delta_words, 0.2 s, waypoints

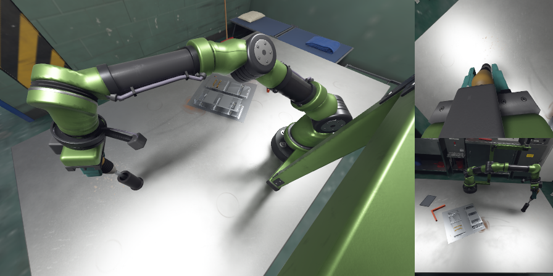R -272 319 124, -42 90 -8, -23 -2 97, 37. Camera 531, 0 85 52, 100 0 0

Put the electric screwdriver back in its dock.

R right 1 down 36 away 2 tipaway 0 close 10
